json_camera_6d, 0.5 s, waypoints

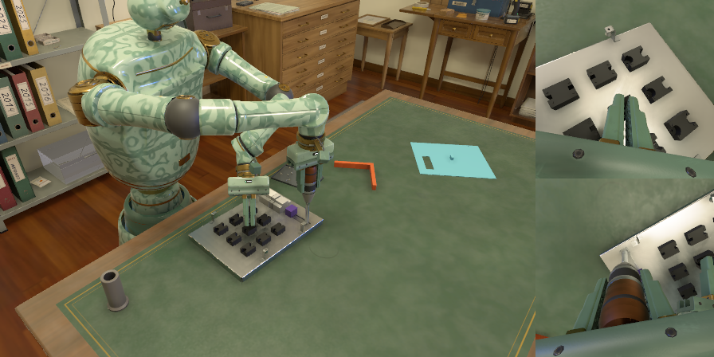R 107 17 1076, 2 83 56, -88 27 -38, 38. L -48 117 1111, 4 99 -14, -100 3 -4, 4. Base. Camera 775, -1 -82 -57
{"right": {"position": [0.107, 0.017, 1.076], "rotation": [0.471, 0.484, -0.737, -0.882, 0.274, -0.384], "gripper": 0.038}, "left": {"position": [-0.048, 0.117, 1.111], "rotation": [0.032, -0.143, -0.989, -0.999, 0.032, -0.037], "gripper": 0.004}, "base": [0.000, 0.000, 0.000]}

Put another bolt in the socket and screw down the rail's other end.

{"right": {"position": [0.107, 0.020, 1.078], "rotation": [0.471, 0.487, -0.735, -0.882, 0.274, -0.384], "gripper": 0.028}, "left": {"position": [-0.048, 0.118, 1.111], "rotation": [0.032, -0.143, -0.989, -0.999, 0.032, -0.037], "gripper": 0.007}, "base": [0.000, 0.000, 0.000]}
